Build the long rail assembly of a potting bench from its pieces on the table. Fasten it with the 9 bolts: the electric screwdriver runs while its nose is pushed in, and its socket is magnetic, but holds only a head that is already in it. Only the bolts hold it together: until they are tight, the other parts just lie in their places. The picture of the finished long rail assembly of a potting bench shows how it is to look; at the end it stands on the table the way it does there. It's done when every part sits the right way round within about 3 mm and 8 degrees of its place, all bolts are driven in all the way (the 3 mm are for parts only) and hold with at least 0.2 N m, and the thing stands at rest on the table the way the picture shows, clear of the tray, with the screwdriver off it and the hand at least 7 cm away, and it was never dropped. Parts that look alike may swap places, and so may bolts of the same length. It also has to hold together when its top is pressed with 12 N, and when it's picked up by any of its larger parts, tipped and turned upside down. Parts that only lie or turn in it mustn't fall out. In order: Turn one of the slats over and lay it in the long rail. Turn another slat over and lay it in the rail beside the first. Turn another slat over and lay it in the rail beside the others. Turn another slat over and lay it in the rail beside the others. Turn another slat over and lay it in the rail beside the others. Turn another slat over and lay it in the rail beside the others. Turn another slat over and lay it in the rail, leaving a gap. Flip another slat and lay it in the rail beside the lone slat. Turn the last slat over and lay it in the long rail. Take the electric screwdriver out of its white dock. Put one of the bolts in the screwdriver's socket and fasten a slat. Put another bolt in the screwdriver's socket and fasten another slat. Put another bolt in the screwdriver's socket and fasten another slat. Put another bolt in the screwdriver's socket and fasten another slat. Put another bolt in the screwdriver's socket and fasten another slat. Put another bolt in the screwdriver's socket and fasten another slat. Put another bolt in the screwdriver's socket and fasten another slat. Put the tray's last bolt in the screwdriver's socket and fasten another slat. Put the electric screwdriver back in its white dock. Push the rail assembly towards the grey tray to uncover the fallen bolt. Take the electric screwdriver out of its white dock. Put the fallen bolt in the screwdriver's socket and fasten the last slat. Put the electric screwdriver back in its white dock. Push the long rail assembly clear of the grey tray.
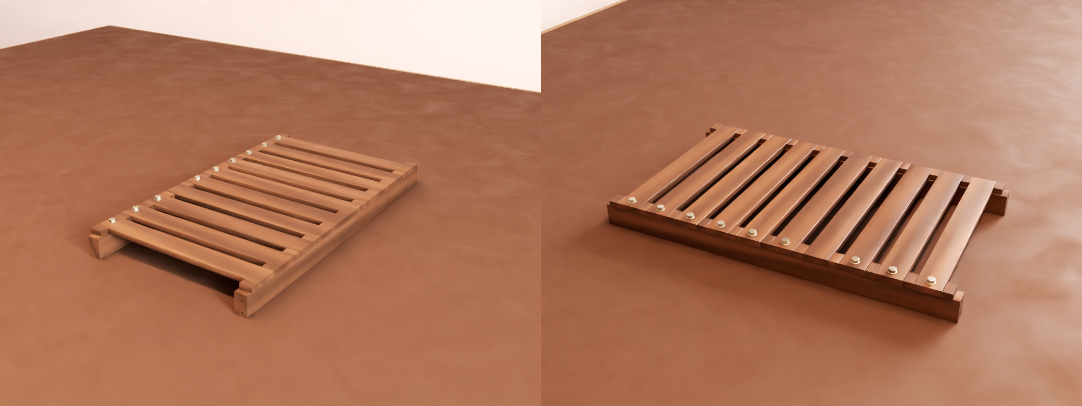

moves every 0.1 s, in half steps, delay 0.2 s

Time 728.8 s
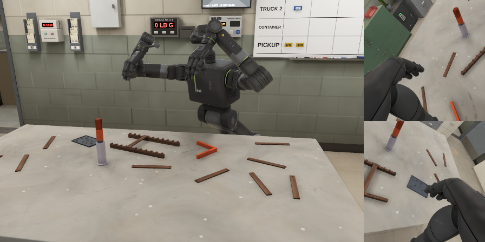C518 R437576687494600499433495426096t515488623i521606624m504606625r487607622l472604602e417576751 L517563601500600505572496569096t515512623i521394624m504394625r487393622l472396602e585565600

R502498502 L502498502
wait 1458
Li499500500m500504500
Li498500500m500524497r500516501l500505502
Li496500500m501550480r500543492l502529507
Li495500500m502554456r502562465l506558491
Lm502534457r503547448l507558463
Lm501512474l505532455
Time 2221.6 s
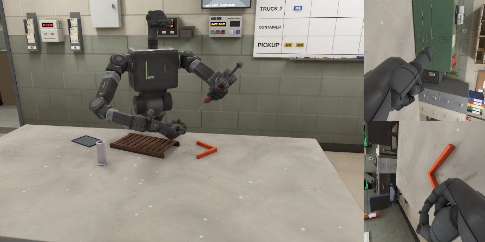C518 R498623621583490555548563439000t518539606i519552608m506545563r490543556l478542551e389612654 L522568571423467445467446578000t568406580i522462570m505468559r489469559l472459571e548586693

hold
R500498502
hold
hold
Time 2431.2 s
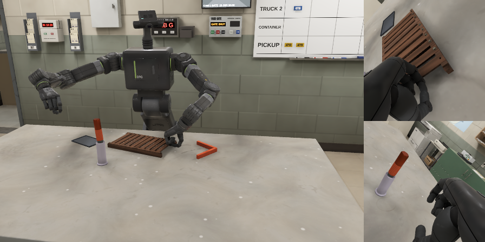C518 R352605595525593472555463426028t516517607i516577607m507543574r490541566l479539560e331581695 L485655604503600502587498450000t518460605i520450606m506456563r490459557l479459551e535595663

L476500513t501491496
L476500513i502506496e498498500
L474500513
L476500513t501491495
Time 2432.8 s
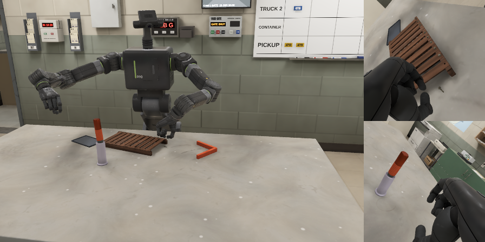C518 R352605595525593472555463426028t516517607i516577607m507543574r490541566l479539560e331581695 L477643608504600501587497450000t517464606i519443608m506456570r490459563l478460557e537592663

Lt499503499r500500502l501501502
hold
hold
hold
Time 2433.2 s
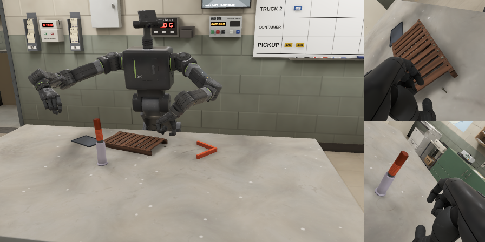C518 R352605595525593472555463426028t516517607i516577607m507543574r490541566l479539560e331581695 L478640608504600502587498450015t517474607i518432608m506457574r490459566l479461559e537591663

L500498502
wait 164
L500496502t500502500i499499500
L496488500504496502500i499498500
L490476497509492505500
L484460496517486508500t499506500i499494500
L479446493523480511500t500502500i500499500
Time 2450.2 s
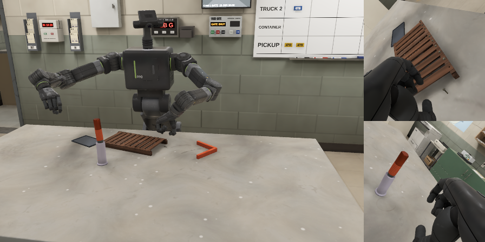C518 R352605595525593472555463426028t516517607i516577607m507543574r490541566l479539560e331581695 L477639608502600504588500452017t517476606i517430608m506456575r490459566l479461560e537591662

L473436491527476513500t499506500i499495499e482480484
L473434491527476513500t500502500i500499499
L473434493527476513500t499507502i499493502
L473434493527476513500t499505505i499495504
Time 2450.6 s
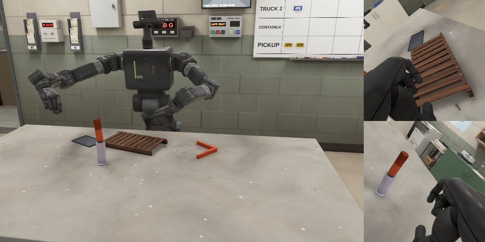C518 R352605595525593472555463426028t516517607i516577607m507543574r490541566l479539560e331581695 L472628607493598520593514466025t516481607i516426608m506456575r490459566l479461560e534588660

L475436493527474513500t499506505i499493505
L473436491528474515500t500505507i500495506
L473438491528476515500t500506507i500493509
L473438491526476515500t500505508i500497509
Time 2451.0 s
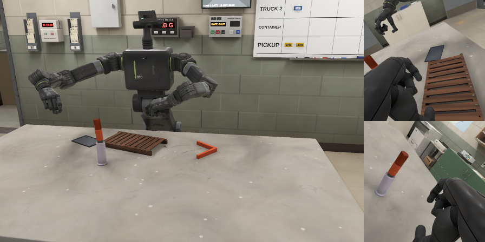C518 R352605595525593472555463426028t516517607i516577607m507543574r490541566l479539560e331581695 L466615606479591536595527487035t515487612i515418612m506456575r490459566l479461560e531586657

L473444491527474513500i500496507
L473452489527474513500t500503504i500499503
L471460487526476515500t500504504i500495503e492498497
L472466483526476515500t499506503i500496501
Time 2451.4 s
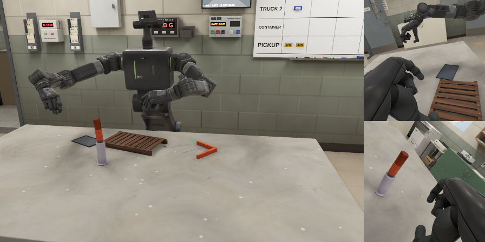C518 R352605595525593472555463426028t516517607i516577607m507543574r490541566l479539560e331581695 L459603604462579548592537511044t515494620i515412623m506456575r490459566l479461560e529585656

L470470478527476513500t501505502i500495502
L471480476527476513500t500501501i500500501
L469486474526474515500t500504501i500496501
L469492470528474515500t500502500i500498500
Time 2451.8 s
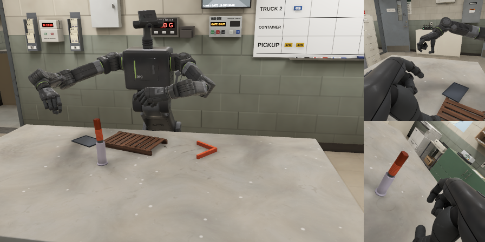C518 R352605595525593472555463426028t516517607i516577607m507543574r490541566l479539560e331581695 L452596601446565554584542534053t515499624i515406625m506456575r490459566l479461560e527585656

L468500468527476513500t500506500i500495500
L468506466527476513500
L466516464526474515500t500508499i500493499
L468522460526474515500t500507498i500493498
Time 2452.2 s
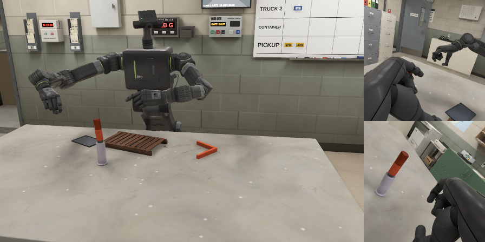C518 R352605595525593472555463426028t516517607i516577607m507543574r490541566l479539560e331581695 L443594594429545554570540559061t515505625i515401626m506456575r490459566l479461560e522589656

L467526456527474513500
L467526456527474513500
L465528456527474513500t500501500
L463530457526476515500
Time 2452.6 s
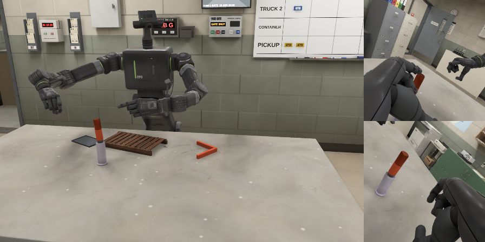C518 R352605595525593472555463426028t516517607i516577607m507543574r490541566l479539560e331581695 L436598585417529548556534576071t515511623i515395624m506456575r490459566l479461560e517593656

L463528457526476515500
L464528460527474513500
L464528460527474513500
L466526460527474513500
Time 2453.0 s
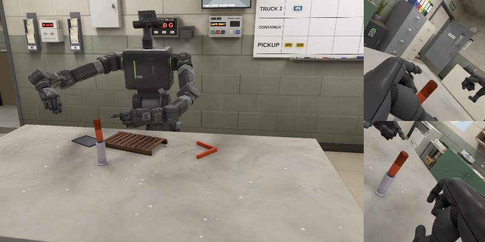C518 R352605595525593472555463426028t516517607i516577607m507543574r490541566l479539560e331581695 L427604576408511537539522590072t515512623i515394624m506456575r490459566l479461560e507595655

L471520468523480511500
L480514478515484508500
L489508489509490505500
hold
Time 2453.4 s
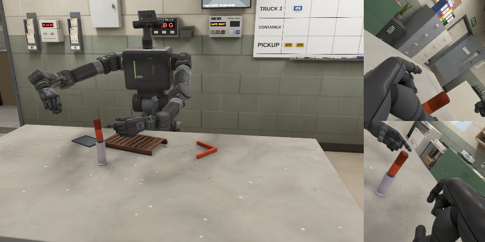C518 R352605595525593472555463426028t516517607i516577607m507543574r490541566l479539560e331581695 L420609567403498523523508597072t515512623i515394624m506456575r490459566l479461560e496595655

hold
hold
hold
hold
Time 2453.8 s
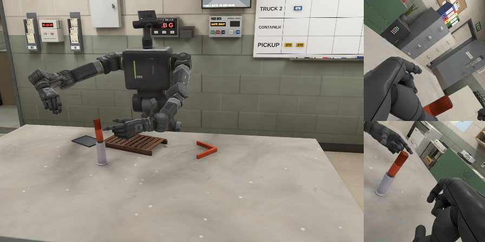C518 R352605595525593472555463426028t516517607i516577607m507543574r490541566l479539560e331581695 L419609566402495520519506598072t515512623i515394624m506456575r490459566l479461560e493594655

Lt514491503i502504501m500499502
Lt545462498i505516499m499493513r500500506l499500503
Lt558431480i506521489m498483525r499493520l497496512
Lt537412460i505520482m498470530r497476533l493485524
Lt508430461i504508485m499468522r497468530l491475526
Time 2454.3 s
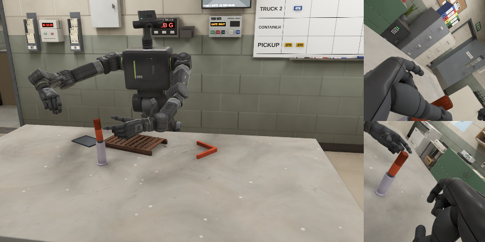C518 R352605595525593472555463426028t516517607i516577607m507543574r490541566l479539560e331581695 L419609566402496520519506598046t547491625i518407624m506453583r490460570l479461562e493594655

Lt491460476i502499493l491476517
Lt490482488i501499496m501488503r500487506l494487507
Lt494493495r500491502l497493502
Ll499497501
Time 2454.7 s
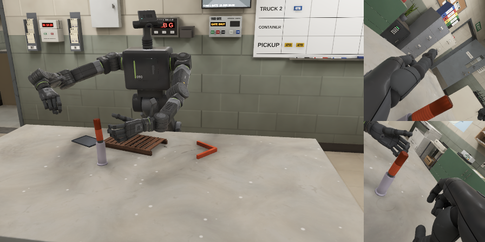C518 R352605595525593472555463426028t516517607i516577607m507543574r490541566l479539560e331581695 L419609566402496520519506598000t569409583i523419607m504419610r487429604l469436590e493594655

Lr500496501
hold
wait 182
L493496505
L475498509498496500500
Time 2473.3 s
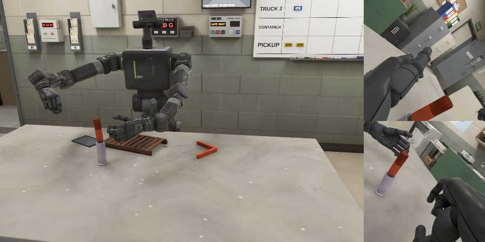C518 R352605595525593472555463426028t516517607i516577607m507543574r490541566l479539560e331581695 L419609566402496520519506598000t565405580i523420605m505416611r487422606l468432591e493594655

L450498516498492500500
L427502522500492500500e479520512
L415500520500492500500
L419500519
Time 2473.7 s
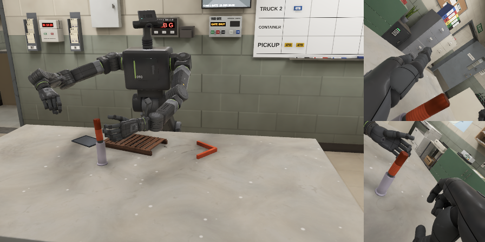C518 R352605595525593472555463426028t516517607i516577607m507543574r490541566l479539560e331581695 L411610567401496516516507598000t565405580i523420605m505416611r487422606l468432591e492597657

L435500521
L454498529
L474498535
L488498537e533528508
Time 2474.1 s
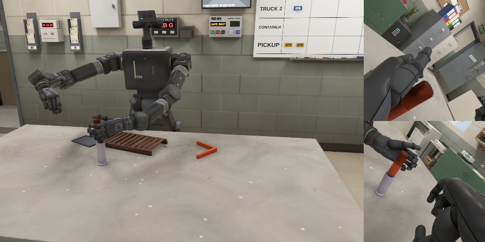C518 R351605595525593472555463426028t516517607i516577607m507543574r490541566l479539560e331581695 L395610571401496514513506599000t565405580i523420605m505416611r487422606l468432591e483597658

L495496530
L500496516
hold
hold
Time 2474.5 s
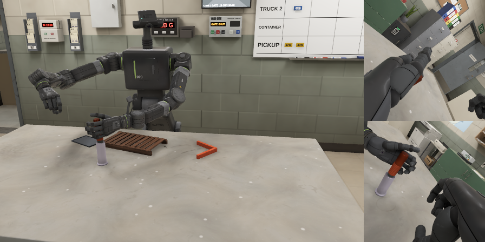C518 R352605595525593472555463426028t516517607i516577607m507543574r490541566l479539560e331581695 L392610577401496513513506599000t565405580i523420605m505416611r487422606l468432591e488603660

Li500506497m500507497r500506497
Li499513493m500514492r501513492
Li499513493m500514492r501513492
Li500512492m500513491r501512491
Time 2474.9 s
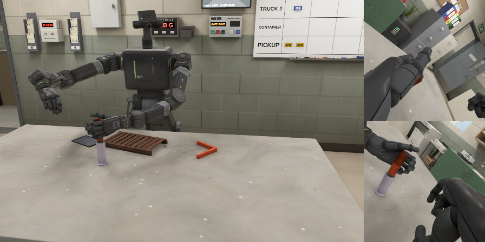C518 R352605595525593472555463426028t516517607i516577607m507543574r490541566l479539560e331581695 L392610577401496514513506599000t565405580i523423603m505420609r487425604l468432591e489603660

Li500510491m500511490r500510490
Li500508490m500509489r500509490
Li500506490m500508489r500507489
Li500498502m500507489r500506489
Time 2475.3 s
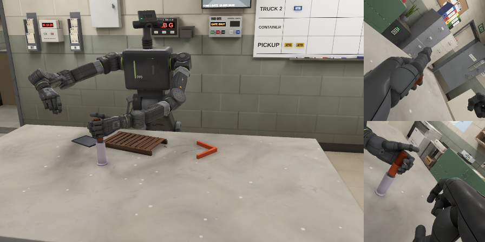C518 R352605595525593472555463426028t516517607i516577607m507543574r490541566l479539560e331581695 L392610577401496514513506599000t565405580i522439591m505438596r488442591l468432591e489603660

Lm500507488r500502498
L500496502m500506488r500499503
L500496500i500501498m500500499r500500499l501505496
L500496498i500502498m500501499r500501498
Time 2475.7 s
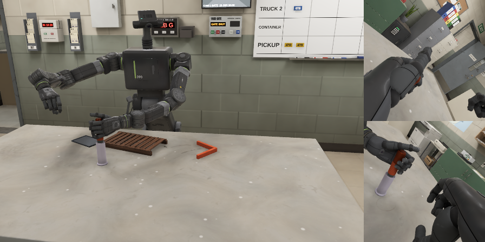C518 R352605595525593472555463426028t516517607i516577607m507543574r490541566l479539560e331581695 L392610577401496514513507599000t565405579i522439591m505447583r488447583l468431591e488603660

L500496496i500502497m500501498l501505496
L500496496i500503497m500501497r500501497l501504498
L500496496i500503496m500501497r500502497l501504498
Li500503496m500501497l500504497
